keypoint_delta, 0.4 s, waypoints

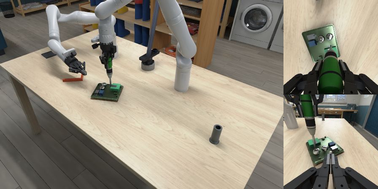R -370 727 1188, 72 27 -63, -65 -2 -76, 1. L -198 643 1146, 0 100 0, 41 0 91, 39. Camera 831, 0 61 80, 100 0 0

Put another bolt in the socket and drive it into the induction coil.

R500500500497500496503501503 L501498501494500491502500509
